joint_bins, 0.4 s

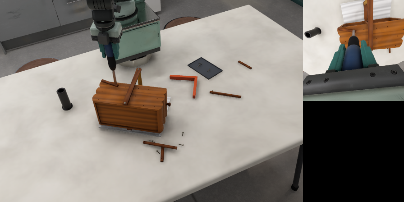R joints 12 19 -10 110 1 57 10, 376 -185 320, -11 -1 -99, 54 84 -6, 34. Camera 1240 -337 920, -67 22 -70, 39 92 -8

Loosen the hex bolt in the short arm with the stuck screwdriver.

128 129 128 127 127 129 129 1
